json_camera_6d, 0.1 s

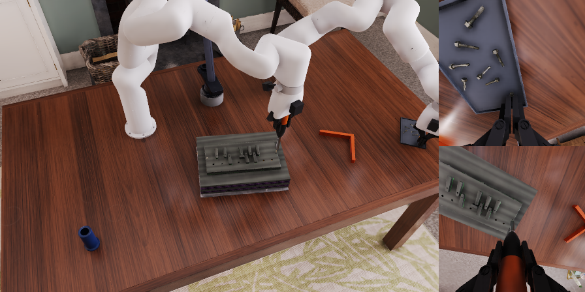R 202 -78 1174, -1 64 77, 85 -40 35, 29. L 790 -26 1417, -10 73 68, 85 42 -33, 2. Camera 1861, 1 -64 -77
{"right": {"position": [0.202, -0.078, 1.174], "rotation": [-0.534, -0.657, 0.532, 0.845, -0.404, 0.350], "gripper": 0.029}, "left": {"position": [0.790, -0.026, 1.417], "rotation": [0.520, -0.545, 0.658, 0.849, 0.416, -0.327], "gripper": 0.002}}

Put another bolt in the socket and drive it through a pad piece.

{"right": {"position": [0.202, -0.078, 1.174], "rotation": [-0.534, -0.657, 0.532, 0.845, -0.404, 0.350], "gripper": 0.000}, "left": {"position": [0.790, -0.026, 1.417], "rotation": [0.520, -0.544, 0.658, 0.849, 0.415, -0.327], "gripper": 0.000}}
